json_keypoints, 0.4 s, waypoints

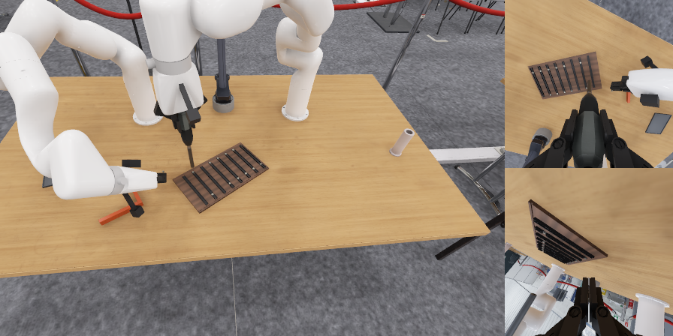R 484 -217 857, -52 54 -66, -38 -84 -38, 2. L 472 -110 1074, -1 0 -100, 38 -92 -1, 30. Camera 1005 -18 1514, -63 11 -77, 11 99 6
{"right": {"points": [547.3, -281.6, 936.1, 488.5, -208.2, 860.8, 480.3, -226.5, 852.6]}, "left": {"points": [474.0, -110.3, 1194.1, 481.8, -132.7, 1073.9, 462.8, -86.9, 1074.4]}}

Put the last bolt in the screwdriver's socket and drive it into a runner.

{"right": {"points": [568.1, -243.9, 921.8, 503.2, -168.1, 854.4, 491.7, -184.0, 850.6]}, "left": {"points": [473.9, -110.2, 1195.0, 476.0, -119.1, 1074.9, 468.3, -100.6, 1075.1]}}
